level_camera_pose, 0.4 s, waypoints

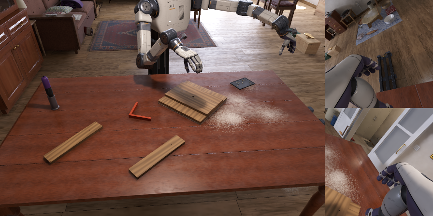R 169 587 1070, 27 93 -26, 68 -38 -63, 66, tips 15 6 124, 21 87 125, 4 87 125, -12 88 121, -27 88 109. L 828 641 1415, 3 100 -6, -94 1 -34, 84, tips 15 3 124, 21 -96 126, 4 -96 125, -12 -97 122, -28 -97 106. Base. Camera 856, 0 62 78, 100 0 0
R542647518527593474568462437066t500500500i500500500m500500500r500500500l500500500 L707660604503600494406501466084t500500500i500500500m500500500r500500500l500500500 B500500500

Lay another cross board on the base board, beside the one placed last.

R542647517528593475569463438066t500499500i501500500r500501500l500501499 B469441431
